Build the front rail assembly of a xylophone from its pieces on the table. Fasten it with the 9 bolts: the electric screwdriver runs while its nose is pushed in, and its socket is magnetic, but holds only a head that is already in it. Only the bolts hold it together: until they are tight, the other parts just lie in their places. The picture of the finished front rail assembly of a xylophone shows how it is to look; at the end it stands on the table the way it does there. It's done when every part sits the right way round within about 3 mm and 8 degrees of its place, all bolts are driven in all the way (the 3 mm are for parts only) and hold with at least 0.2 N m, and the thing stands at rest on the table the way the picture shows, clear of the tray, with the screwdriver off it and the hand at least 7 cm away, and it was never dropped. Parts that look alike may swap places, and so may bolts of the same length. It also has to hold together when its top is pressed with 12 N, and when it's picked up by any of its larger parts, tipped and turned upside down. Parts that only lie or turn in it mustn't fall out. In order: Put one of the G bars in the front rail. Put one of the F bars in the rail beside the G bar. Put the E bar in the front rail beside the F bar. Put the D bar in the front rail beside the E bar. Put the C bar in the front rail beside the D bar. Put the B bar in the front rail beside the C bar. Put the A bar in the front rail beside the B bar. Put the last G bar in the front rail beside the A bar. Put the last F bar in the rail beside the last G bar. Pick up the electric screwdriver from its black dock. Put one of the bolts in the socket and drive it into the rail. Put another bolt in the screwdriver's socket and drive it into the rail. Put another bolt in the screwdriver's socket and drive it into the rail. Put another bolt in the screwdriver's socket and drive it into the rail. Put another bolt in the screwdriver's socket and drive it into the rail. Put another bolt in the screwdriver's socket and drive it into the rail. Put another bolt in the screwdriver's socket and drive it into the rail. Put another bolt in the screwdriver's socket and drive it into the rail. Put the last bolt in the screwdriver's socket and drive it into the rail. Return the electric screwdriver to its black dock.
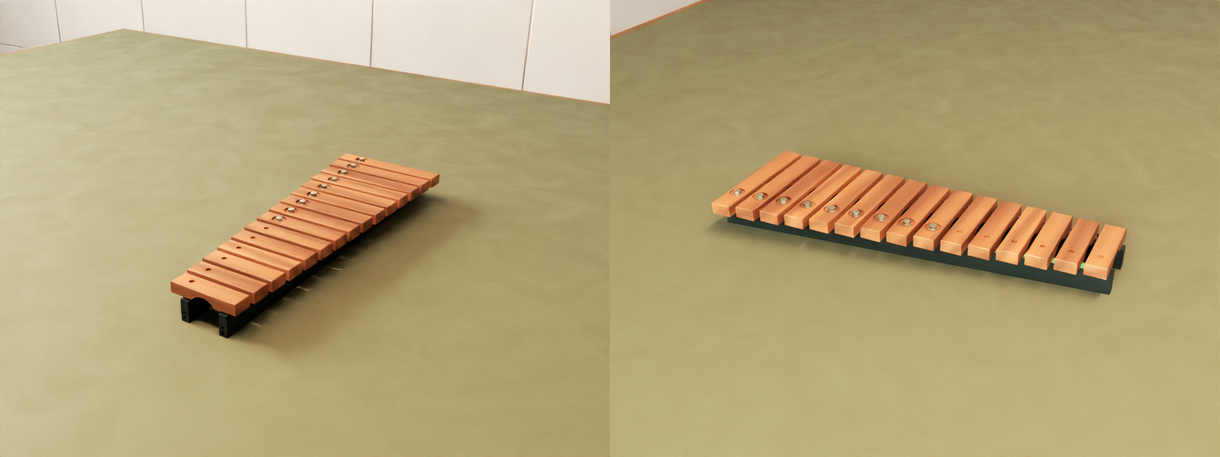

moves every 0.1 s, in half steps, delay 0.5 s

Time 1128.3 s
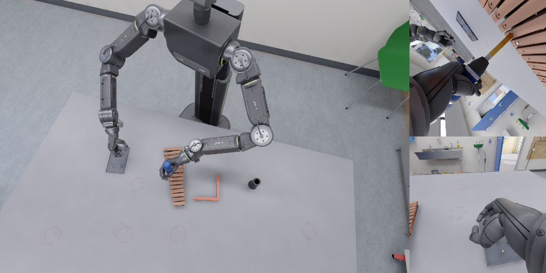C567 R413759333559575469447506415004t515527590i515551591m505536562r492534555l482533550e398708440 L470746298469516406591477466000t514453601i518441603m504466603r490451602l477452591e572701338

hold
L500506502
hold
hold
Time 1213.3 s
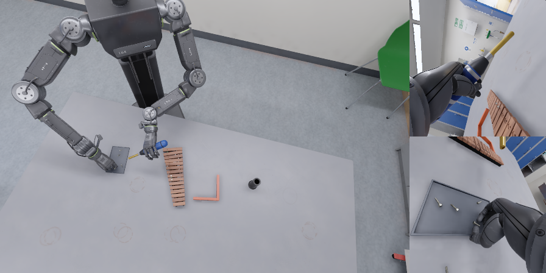C567 R391783325493600505582509444003t514527591i515550590m505536562r492534555l483533550e332690374 L452751327535574443529550582000t514452600i518441604m504466603r490451602l477452591e499718422

Ri500496500m500500497r500500498l501500498
Rt500504498r500500498l500500498
Rt501505498i501496499m500500497r500500498l500500498
Rt500503499i500498500r500500498l500500498 Ll499500500
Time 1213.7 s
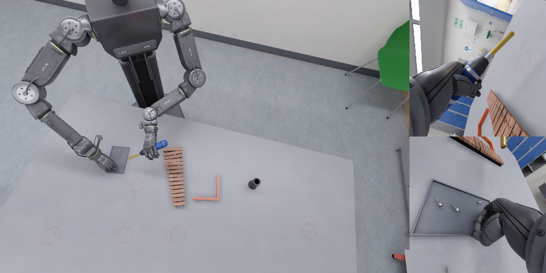C567 R391783325493600505582509444000t515534588i516546588m505536559r492534553l482533548e332690374 L452751327535574443529549582000t514452600i518441604m504466603r490451602l477452591e499719422

Rt499498502i499502502m500501498r500501498l500501499
Rm500500502r500501501l500501501
Rm500500505r500501503l500500503
Rt500497500i499504501m500500506r500500504l500500504
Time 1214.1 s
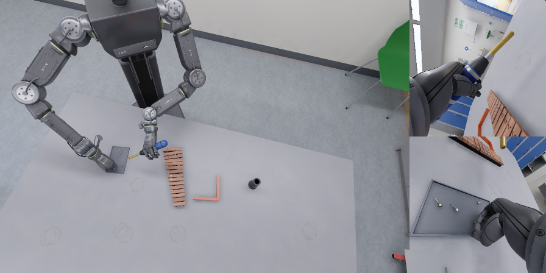C567 R391783325493600505582508444000t515534589i516545589m505536556r492534551l483533546e332690374 L452751327535574443529549582000t514452600i517442603m504466603r490451602l477452591e499719422

Ri499504502m500500502r500500502l500499502 Ll501500500
Rm500500502r500500502l500500501 Li500502500
R500502502t500503500i500500502m500500504r500499503l500500503
Rt500505500i500498502
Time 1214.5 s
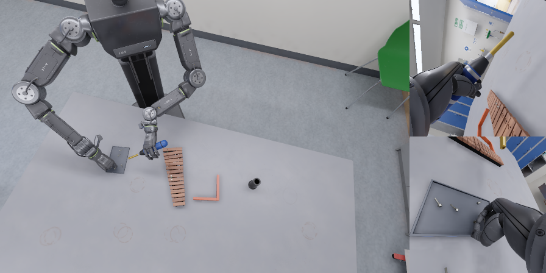C567 R391783325493600505582508444000t515533590i516545590m505537554r492534549l482534544e332690374 L452751327535574443529549582000t514452600i517442603m504466603r490451602l476452591e499718422

Rl500500502
R499502504t500501501i500498502
Rt501501499i500501500
Rt501503498i500499499m500500497r500500498l500500498
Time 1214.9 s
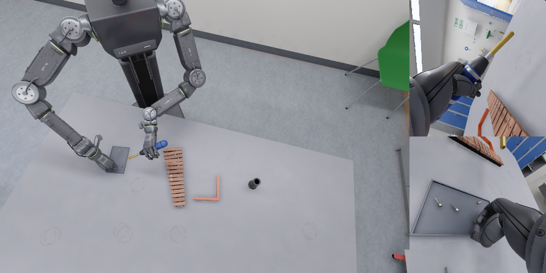C567 R391783325493600505582508444000t515530590i516546590m505536558r492534552l482533548e332690374 L452751327535574443529549582000t514452600i517442603m504466603r490451602l476452591e499718422

hold
Rt500503499i500498500r500500497
Rm500500497l501500498
Rr500500498
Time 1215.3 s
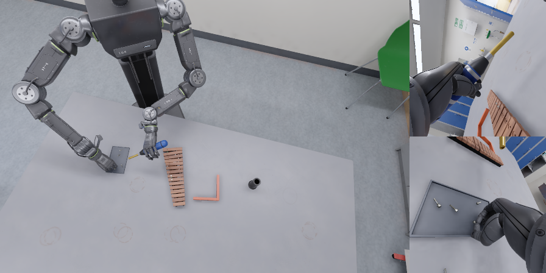C567 R391783325494600505582508444000t514533591i516545591m505536562r492533555l482533550e332690374 L452751327535574443529550582000t514452600i517441604m504466603r490451602l477452591e499718422

Rm500500497r500500498l500500498
Rm500500497l500500498
Rr499501498
Rl500501499
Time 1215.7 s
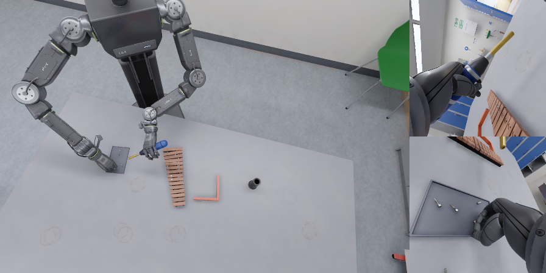C567 R391783325494600505582508444000t515533590i516545590m506537560r492533553l482533548e332690374 L452751327535574443529549582000t514452600i517441604m504466603r490451602l477452591e499718422

Rl500501499
Rr500501499
hold
Rr500501499
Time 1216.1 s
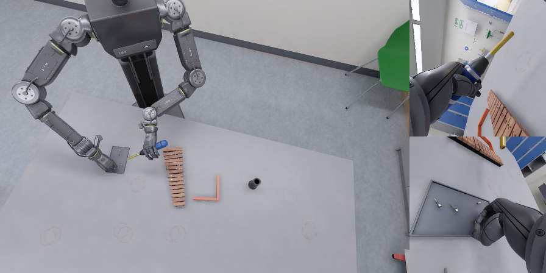C567 R391783325494600505582508444000t515533590i516545590m506537557r492533551l482533546e332690374 L452751327535574443529549582000t514452600i517441604m504466603r490451602l477452591e499718422

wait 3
R497502505504500499500
R497500503511502493500
R496498501518502489500 Lt499488494
R498498500523502486500
R498494500525502483500
R500490500526502481500i501497499
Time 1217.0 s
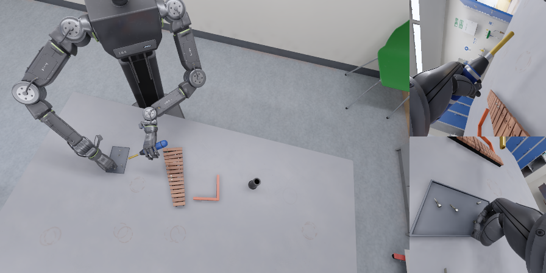C567 R391783325493600505582508444000t515533590i516545590m506537555r492535549l482534545e332690374 L452751327535574443529549582000t514452600i517441604m504466603r490451602l477452591e499718422

R500484498528502480500 L501498504
R500478498529504478500m500501500 L502500501
R501472496531508477500 L502500501500498500500i501503499
R505468495531514477500i500497498
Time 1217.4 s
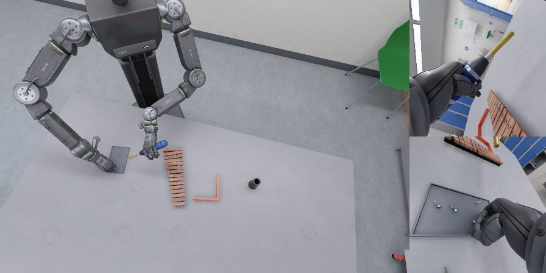C567 R391783325499599514582509444000t515534590i516545590m506537555r492535549l482534545e333691374 L452751327535574443529549582000t513452600i517441604m504466603r490451602l476452591e499719422

R507470494528522480500 Li501503500
R511472495525530483500 Li500502500
R517474494521536486500
R519476493518540491500
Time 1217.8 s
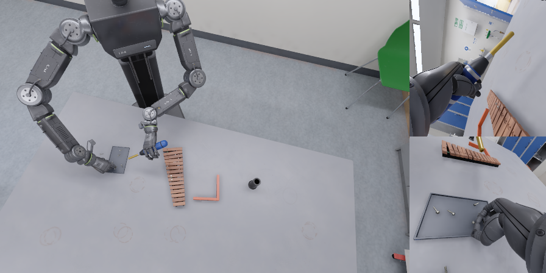C567 R391781325510595530582509444000t515534590i517545591m506537555r492535549l482534545e334695375 L452752327535574443529549582000t513452600i517441604m504466603r490451602l477452591e499719422

R521478493517542494500
R521478493515542494500e487482499
R521478493513542495500
R521478493513542495500
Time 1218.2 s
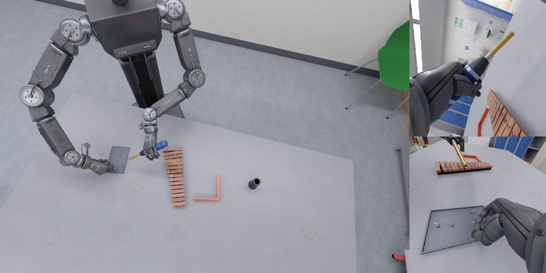C567 R392776324526586544577510437000t515534590i516545591m506538555r492535549l482534545e335696374 L452752327536574443528549582000t513452600i518441604m504466603r490451602l477452591e499719422

R521478495513540495500
R520480497511536495500
R515484496507526496500
hold
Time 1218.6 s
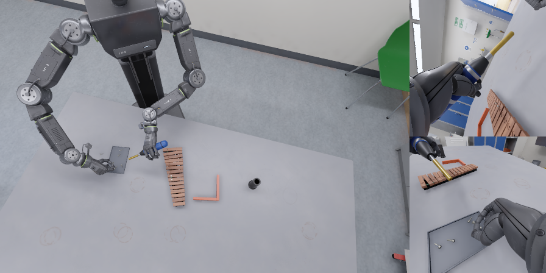C567 R396772322541580545560514421000t515534590i516545591m506538555r492535549l482534545e333694375 L452752327536574443528549582000t513452600i518441603m504466603r490451602l477452591e499719422

R504494501502506500500i501496498
hold
hold
hold
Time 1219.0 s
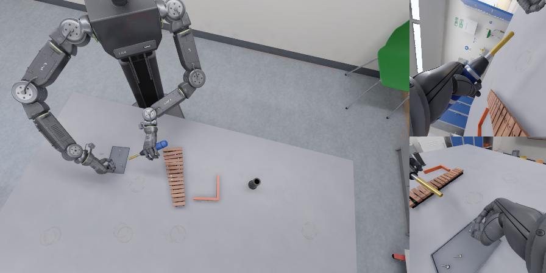C567 R400768320553575540540519410000t515534590i516545591m506538555r492535549l482534545e331691375 L452752327536574443528549582000t513452600i518441603m504466603r490451602l477452591e499719422

hold
hold
hold
hold
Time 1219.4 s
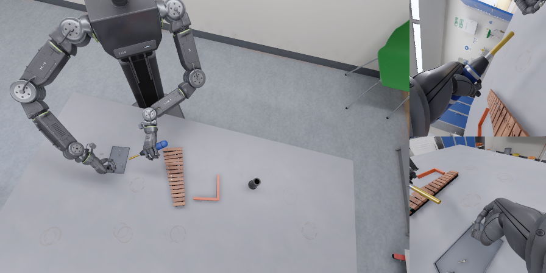C567 R401767320556574538534521408000t515534590i516544591m506538555r492535549l482534545e331689375 L452752327536574443528549582000t513452600i518441603m504466603r490451602l477452591e499719422

hold
hold
hold
hold
Lt500488494
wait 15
Rt500502500
hold
hold
Rt500503499
Rt501504498i500499500
hold
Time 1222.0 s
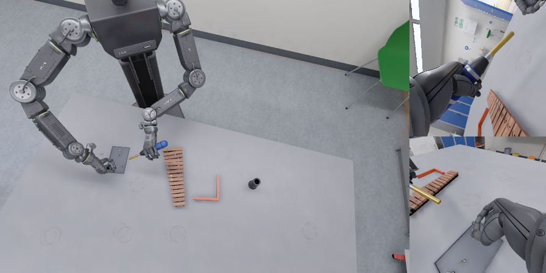C567 R401767320556574538534521408000t515534590i516544591m506538555r492535549l482534545e331689375 L452752327536574443528549582000t514452600i518441603m504466603r490451602l477452591e499719422

hold
Rt500504498i500498499
hold
hold
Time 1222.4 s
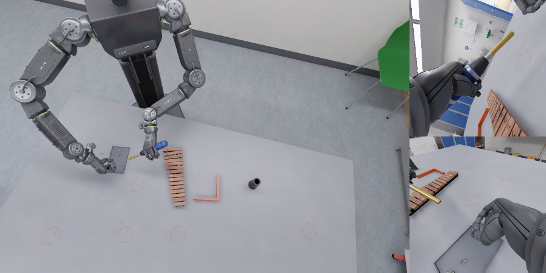C567 R401767320556574538534521408000t515534591i517543590m506538555r492535549l482534545e331689375 L452752327536574443528549582000t514452600i518441603m504466603r490451602l477452591e499719422

hold
hold
hold
hold
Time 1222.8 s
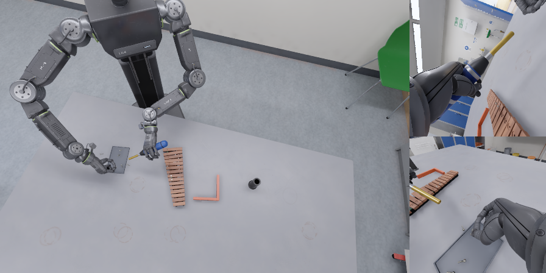C567 R401767320556574538534521408000t515535590i516543591m506538555r492535549l482534545e331689375 L452752327536574443528549582000t514452600i518441603m504466603r490451602l477452591e499719422

Ll501501500
L499498502502500501500
L492504500512500505500
L501496504500500500500
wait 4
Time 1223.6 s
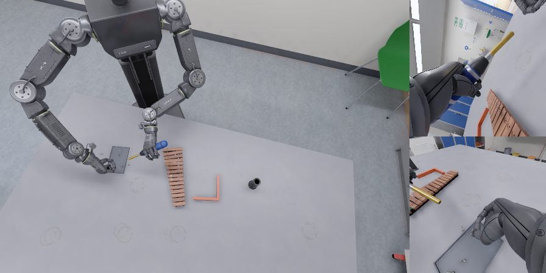C567 R401767320556574538534521408000t514535590i516543591m506538555r492535549l482534545e331689375 L452752327535575444528549583000t514452600i518441603m504466603r490451602l477452591e499719422

hold
hold
hold
Ll499500500
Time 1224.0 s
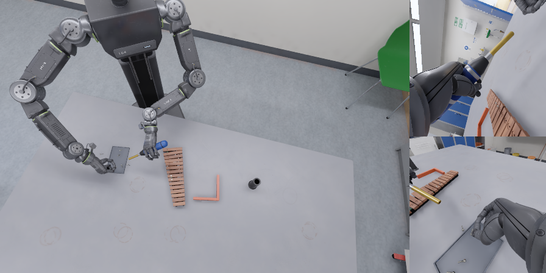C567 R401767320556574538534521408000t514535590i516543591m506538555r492535549l482534545e331689375 L452752327536574443528549582000t514452600i518441603m504466603r490451602l477452591e499719422

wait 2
Rt501499499i500501500m500499502r500500502l500500501
Rt500495500i499506501m500499506r500498503 Ll501499500
Rt500492501i499508501m500499507r500499505l500499505
Rt500494501 Ll501500500
Rt500496500r500500503
Rr500500502 Ll500502499
Ll500501499
hold
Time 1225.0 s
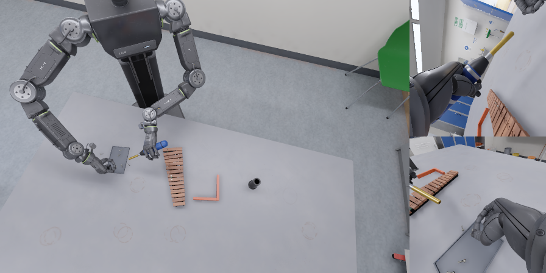C567 R401767320556574538534521408000t515533590i516546591m506536559r492534551l482534546e331689375 L452752327536574443528549582000t514452600i518441603m504466603r490451602l476452591e499719422

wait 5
Lm501505497
hold
hold
Lm501504498
hold
hold
Lm501505498
hold
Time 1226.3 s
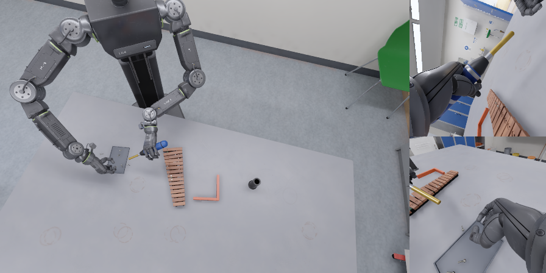C567 R401767320556574538534521408003t515528590i515552592m506536562r492534555l482533550e331689375 L452752327536574443528549582000t514452600i518441603m504466603r490451602l477452590e499719422

hold
hold
Lm501506496
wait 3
Lm501504498
hold
hold
Lm501505497
hold
hold
Lm501504498l501501500
